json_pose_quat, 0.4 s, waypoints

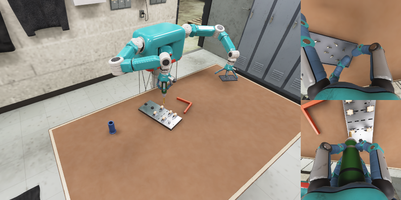R 413 -307 224, -1 4 -100, -68 -73 -2, 27, tips 0 -21 121, 22 0 122, 0 19 123, -19 0 122. L 467 435 45, 3 -10 -99, 48 -87 10, 10, tips 0 12 111, 96 0 108, 0 -11 111, -96 0 109. Base. Camera 1071 -954 895, -60 48 -65, 63 78 0
{"right": {"position": [0.413, -0.307, 0.224], "rotation": [0.018, -0.930, 0.368, 0.014], "gripper": 0.027, "thumb": [0.000, -0.021, 0.121], "index": [0.022, 0.000, 0.122], "middle": [0.000, 0.019, 0.123], "ring": [-0.019, 0.000, 0.122]}, "left": {"position": [0.467, 0.435, 0.045], "rotation": [0.052, 0.968, 0.247, 0.001], "gripper": 0.010, "thumb": [0.000, 0.012, 0.111], "index": [0.096, 0.000, 0.108], "middle": [0.000, -0.011, 0.111], "ring": [-0.096, 0.000, 0.109]}, "base": [0.000, 0.000, 0.000]}

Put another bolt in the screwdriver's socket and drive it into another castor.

{"right": {"position": [0.407, -0.326, 0.214], "rotation": [-0.009, -0.953, 0.304, -0.004], "gripper": 0.013, "thumb": [0.000, 0.010, 0.099], "index": [-0.021, -0.003, 0.083], "middle": [0.000, -0.022, 0.089], "ring": [0.022, -0.004, 0.086]}, "left": {"position": [0.478, 0.485, 0.033], "rotation": [0.004, 0.914, 0.405, -0.002], "gripper": 0.009, "thumb": [0.000, 0.012, 0.110], "middle": [0.000, -0.012, 0.111], "ring": [-0.096, 0.000, 0.108]}}
